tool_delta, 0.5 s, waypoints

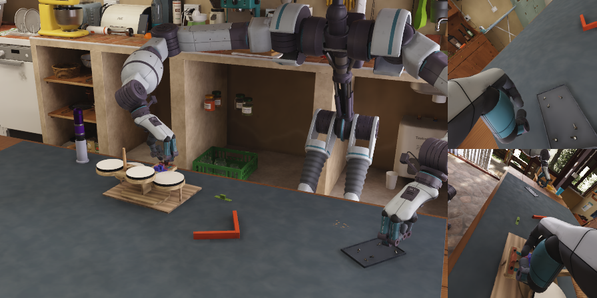R -206 699 1657, 2 100 -1, 77 -2 -64, 0, tips 24 45 133, 27 72 135, 9 54 92. L 444 716 1159, 0 100 0, 78 0 63, 0, tips 24 -44 134, 27 -72 136, 9 -54 93. Base. Camera 1547, 0 37 93, 100 0 0

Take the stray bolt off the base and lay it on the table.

R500500505500500500500t500500500i500500500m500500500 L500500500t500500500m500500500 B500500500
